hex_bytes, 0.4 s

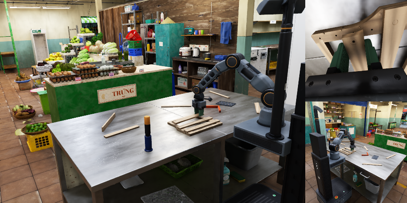R 322 604 1712, 2 100 1, 56 0 -83, 33. Base. Camera 1415, -1 28 96, 100 4 0

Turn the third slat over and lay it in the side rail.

8067F58737F87DE7FFFFF800800800
